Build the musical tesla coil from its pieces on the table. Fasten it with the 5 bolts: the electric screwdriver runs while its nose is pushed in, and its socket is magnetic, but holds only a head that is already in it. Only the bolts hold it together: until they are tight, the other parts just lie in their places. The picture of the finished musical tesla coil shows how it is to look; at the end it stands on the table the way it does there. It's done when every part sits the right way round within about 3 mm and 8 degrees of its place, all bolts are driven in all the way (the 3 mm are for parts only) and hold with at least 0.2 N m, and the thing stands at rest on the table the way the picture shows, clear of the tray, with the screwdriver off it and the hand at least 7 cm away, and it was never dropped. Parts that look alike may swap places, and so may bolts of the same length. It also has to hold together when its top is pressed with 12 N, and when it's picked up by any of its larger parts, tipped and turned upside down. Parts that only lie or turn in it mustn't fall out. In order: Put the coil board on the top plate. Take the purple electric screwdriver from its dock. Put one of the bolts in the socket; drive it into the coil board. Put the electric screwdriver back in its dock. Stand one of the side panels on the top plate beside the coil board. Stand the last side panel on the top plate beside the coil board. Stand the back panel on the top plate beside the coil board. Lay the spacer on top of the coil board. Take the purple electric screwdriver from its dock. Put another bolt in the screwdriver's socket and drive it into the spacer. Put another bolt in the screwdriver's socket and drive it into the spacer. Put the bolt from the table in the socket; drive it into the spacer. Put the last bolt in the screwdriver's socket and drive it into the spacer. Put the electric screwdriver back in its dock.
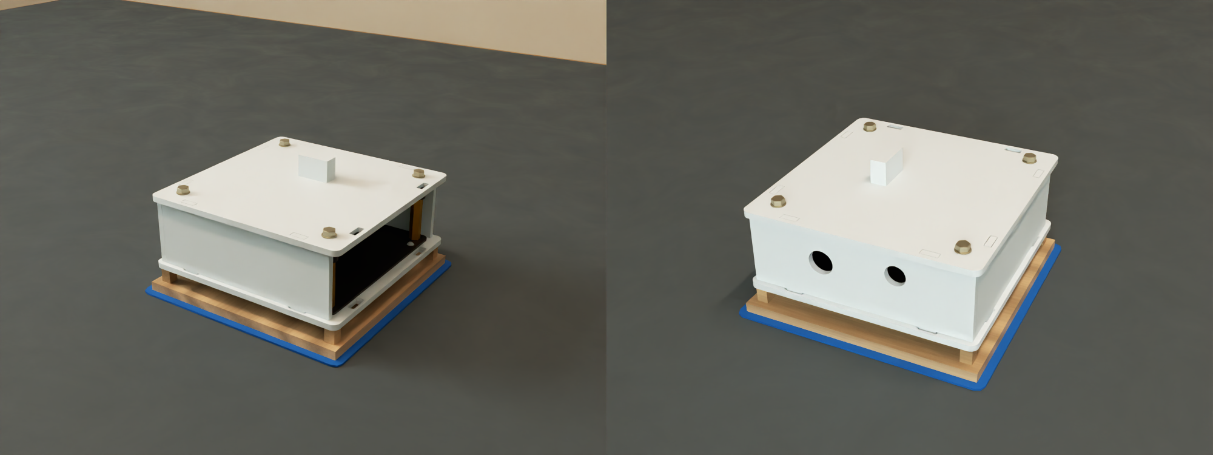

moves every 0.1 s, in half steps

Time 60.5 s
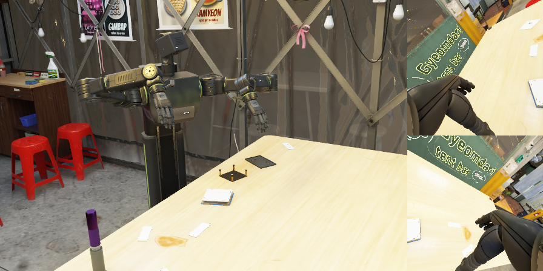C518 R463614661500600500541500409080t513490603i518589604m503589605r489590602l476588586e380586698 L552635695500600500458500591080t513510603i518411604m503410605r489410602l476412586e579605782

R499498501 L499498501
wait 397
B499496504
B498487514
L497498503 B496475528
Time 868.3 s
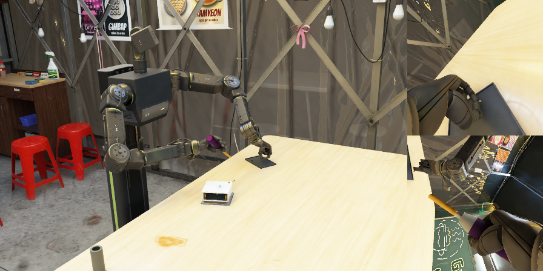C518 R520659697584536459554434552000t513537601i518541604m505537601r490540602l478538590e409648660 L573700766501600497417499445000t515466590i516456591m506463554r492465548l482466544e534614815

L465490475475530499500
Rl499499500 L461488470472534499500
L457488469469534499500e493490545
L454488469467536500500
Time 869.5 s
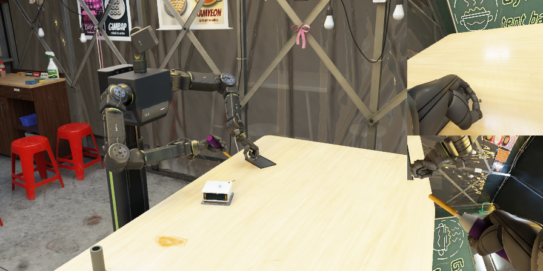C518 R520659697584536459554434552000t513537601i518541604m505537601r490540602l478538590e409648660 L553695749485587452401486504000t515466590i516456591m506463554r492465548l482466544e529614834

L456490465466538499500
L456490465466538499500
Rl499499500 L456490465467538500500
L456490465467536500500
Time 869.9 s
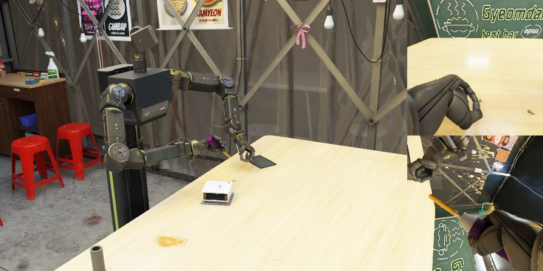C518 R520659697584536459554434552000t513537601i518541604m505537601r490540602l477538590e409648660 L546693743475577442404489527000t515466590i516456591m506463554r492465548l482466544e527617838

L457490466467536500500
L457492466467536500500
L459492467469534499500
L461494468470534500500
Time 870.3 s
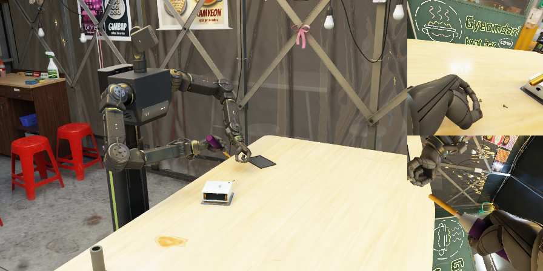C518 R520659697584536459554434552000t513537601i518541604m505537601r490540602l477539590e409648660 L539692737463567435411495546000t515466590i516456591m506463554r492465548l482466544e524623839

L468494475475528499500
L477494481480520499500
L485496490489512500500
hold
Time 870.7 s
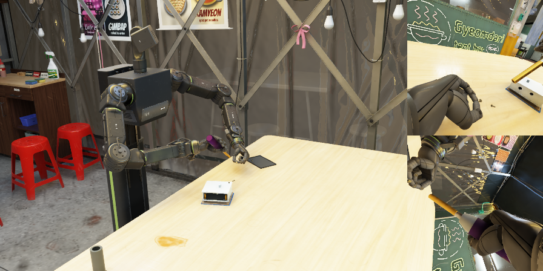C518 R520659697584536459554434552000t513537601i518541604m505537601r490540602l477539590e409648660 L535691734455560434417500556000t515466590i516456591m506463554r492465548l482466544e522629840

hold
hold
L497498500
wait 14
R498500504497496497500
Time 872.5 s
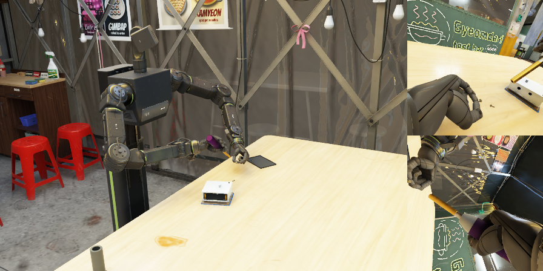C518 R520659697584536459554434552000t513537601i518541604m505537601r490540602l477539590e409648660 L535691734455560434417500556000t515466590i516456591m506463554r492465548l482466544e521630840

R503502509496492493500
R507508516492488486500
R511512520488482481500 L497500500
R513514526485478478500
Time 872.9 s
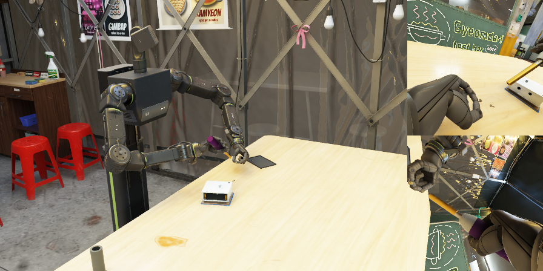C518 R522660700589527464545433559000t513537601i518541604m505537601r490540602l477539590e409650662 L535691734455560434417500556000t515466590i516456591m506463554r492465548l482466544e521630840

R515516527484476477500
R513518529484474477500
R513518529484474477500 L499498501
R513516529482474475500
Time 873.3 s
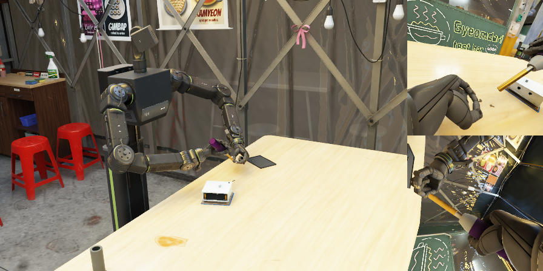C518 R525662704596512474527434570000t513537601i518541604m505537601r490540602l477539590e413651663 L535691734455560434417500556000t515466590i516456591m506463554r492465548l482466544e521630840

R513516529482474475500
R513514529484474477500
R512514524485476478500
R508510520488480484500
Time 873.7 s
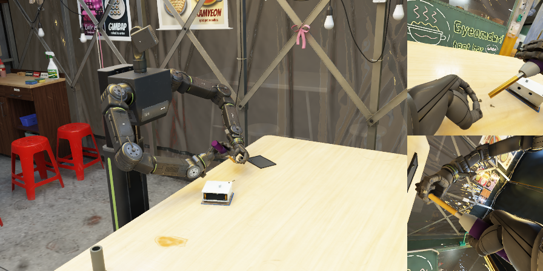C518 R528665709599498487509438578000t513537601i518541604m505537601r490540602l477539590e420649664 L535691734455560434417500556000t515466590i516456591m506463554r492465548l482466544e521630840

R505506514492486488500
R503502509495492494500 Lt500497499
hold
hold
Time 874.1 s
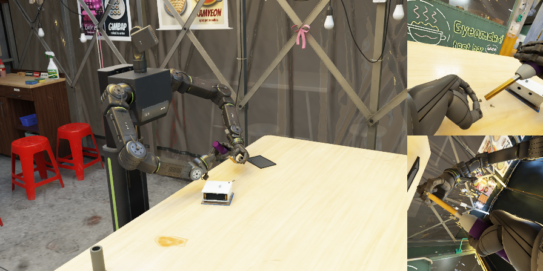C518 R529665710599493491503440580000t513537601i518541604m505537601r490540602l477539590e424648664 L535691734455560434417500556000t515466590i516456591m506463554r492465548l482466544e521630840

Li501504497
Rl500498499
hold
hold
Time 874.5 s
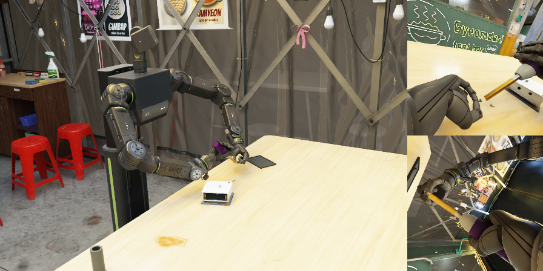C518 R529665710599493491503440580000t513537601i518541604m505537601r490540602l478538590e424648664 L535691734455560434417500556000t515466591i517456591m506463554r492465548l482466544e521630840

hold
Rl499499500 Lt500496498i500504498
hold
hold
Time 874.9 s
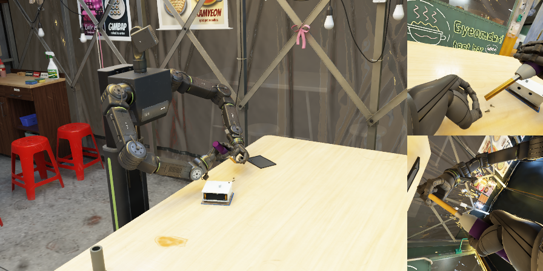C518 R529665710599493491503440580000t513537601i518541604m505537601r490540602l478538590e424648664 L535691734455560434417500556000t515465590i517457591m506463554r492465548l482466544e521630840

Li500503499
hold
L497498497t501496498
L496498496
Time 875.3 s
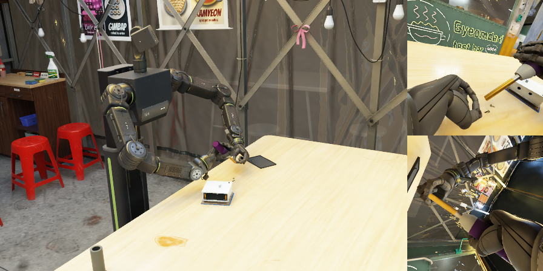C518 R529665710599493491503440580000t513537601i518541604m505537601r490540602l478538590e424648664 L535691734455560434417500556000t514465590i516457591m506463554r492465548l482466544e521630840

L495500494i500503498
L495500494
L493498496
L494498497
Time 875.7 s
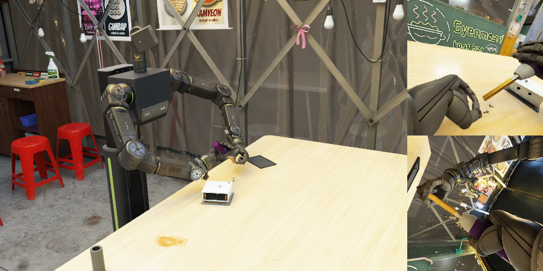C518 R529665710599493491503440580000t513537601i518541604m505537601r490540602l478538590e424648664 L534691733455560434417500556000t514465590i516457591m506463554r492465548l482466544e522630839

hold
Rl499499500
hold
L497498500
hold
hold
hold
hold
hold
hold
hold
hold
hold
hold
hold
hold
hold
hold
hold
hold
hold
hold
hold
hold
hold
hold
Rl500498499
hold
hold
Rl499499500
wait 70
Rl499499500
hold
hold
hold
hold
hold
Rl499498499
hold
hold
hold
hold
hold
hold
hold
hold
hold
hold
hold
hold
hold
hold
hold
R494496500 L497498497501500499500t501497498
R492488500 L496500496504498496500t501501499i500498500m500500502r500500502l500500501
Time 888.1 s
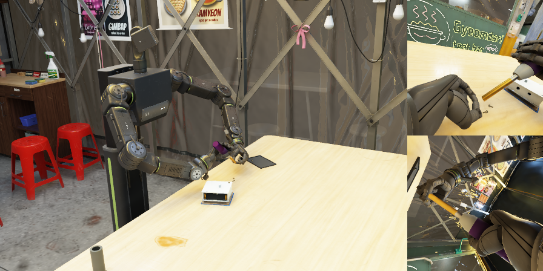C518 R528665710599493491503440580000t513537601i518541604m505537601r490540602l477539590e424648664 L534691733455560434417500556000t514465590i516457591m506463554r492465548l482466544e522630839

R482480498 L493500490511494495500t500508501i499491500m500501506r500501503l500501503
R468468495 L492500486522490491500t500511501i498488501m500501504r500501506l500502506e537456463
R452458490 L489500480529488487500
R438450484 L488500476536486483500t500505500m500500502
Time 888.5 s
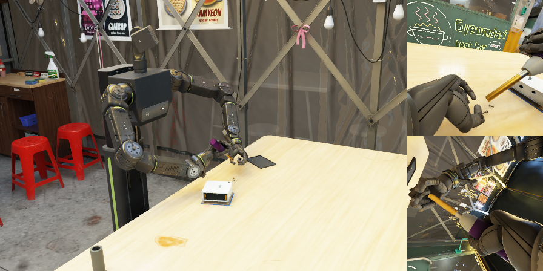C518 R525661710599494491503440580000t513537601i518541604m505537601r490540602l477539590e420647661 L534692731460567437415499553006t515474591i515447592m506464559r492466554l482467549e526625835

R426448482 L487502474540484482500m500500504r500500502e545436417
R416454480 L487502471543482482500
R407466480 L487504471546482482500
R402478480 L487506471546482482500
